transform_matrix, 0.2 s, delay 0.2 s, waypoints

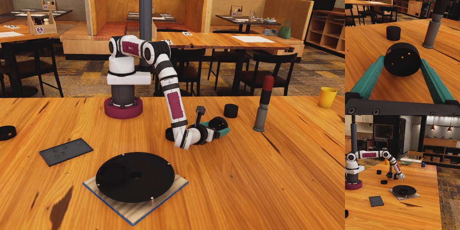R 253 360 46, -70 67 -24, 69 73 1, 72. Camera 1101 59 519, -89 13 -44, 13 99 4
matrix: -0.179 0.687 -0.704 0.253 0.153 0.727 0.670 0.360 0.972 0.012 -0.235 0.046; gripper: 0.072

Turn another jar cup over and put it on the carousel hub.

matrix: -0.466 0.609 -0.642 0.290 0.107 0.759 0.642 0.326 0.878 0.230 -0.419 0.068; gripper: 0.062
